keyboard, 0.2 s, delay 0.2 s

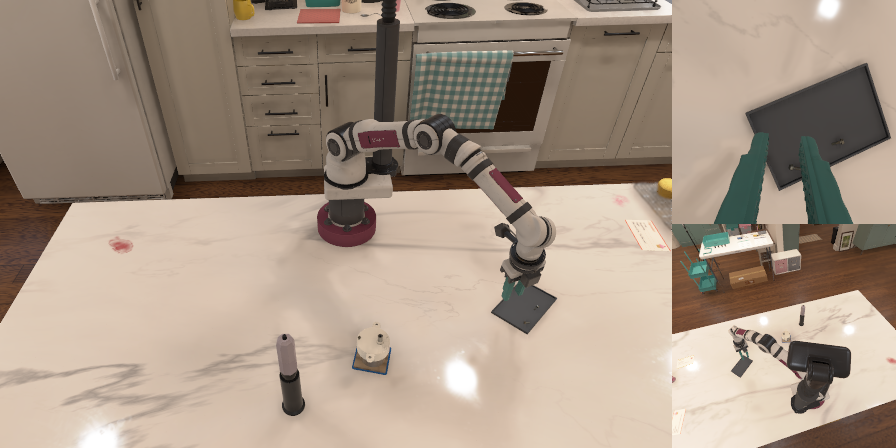R 391 885 800, 8 97 23, 94 -15 32, 24. Camera 964, -1 64 77, 100 2 0

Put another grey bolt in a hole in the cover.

> d24 f14 w6 k5 q6
